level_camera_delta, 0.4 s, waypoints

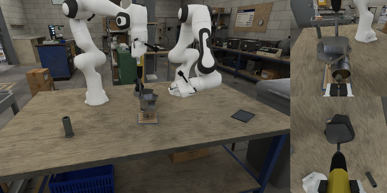R -31 187 930, 0 100 0, -22 0 -98, 31. L 164 366 930, -97 25 4, 4 0 100, 3. Camera 1325, 0 40 92, 100 1 0

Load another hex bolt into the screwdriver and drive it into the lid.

R542460500500500500469 L500500500500500500497
